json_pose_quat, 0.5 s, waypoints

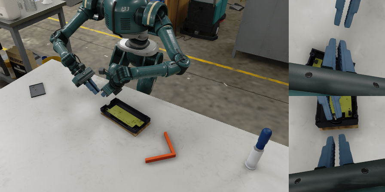R 483 109 87, 0 76 -66, 100 -1 -1, 9. L 487 166 98, 0 -63 -78, -100 1 -1, 6. Base. Camera 1178 812 854, -66 -39 -64, -51 86 0
{"right": {"position": [0.483, 0.109, 0.087], "rotation": [0.295, -0.648, -0.639, -0.293], "gripper": 0.009}, "left": {"position": [0.487, 0.166, 0.098], "rotation": [0.236, 0.661, -0.672, 0.237], "gripper": 0.006}, "base": [0.000, 0.000, 0.000]}

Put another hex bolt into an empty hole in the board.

{"right": {"position": [0.502, 0.020, 0.092], "rotation": [0.246, -0.713, -0.626, -0.200], "gripper": 0.010}, "left": {"position": [0.523, 0.214, 0.071], "rotation": [0.191, 0.627, -0.736, 0.171], "gripper": 0.000}}
